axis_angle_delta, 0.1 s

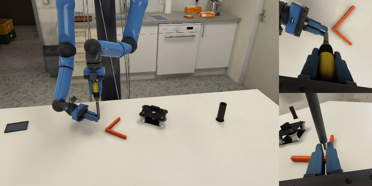R 463 -91 88, 41 89 -19, 91 -42 -1, 10. L 471 -80 253, 8 -1 -100, 16 99 0, 30. Base. Camera 1479 -25 802, -86 14 -49, 16 99 1

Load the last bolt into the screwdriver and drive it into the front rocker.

right position: 0.0 0.0 0.0; rotation: -0.88 0.46 -0.12 0.1; gripper: 2.0
left position: 0.0 0.0 0.1; rotation: 0.98 0.14 -0.15 0.3; gripper: 0.0
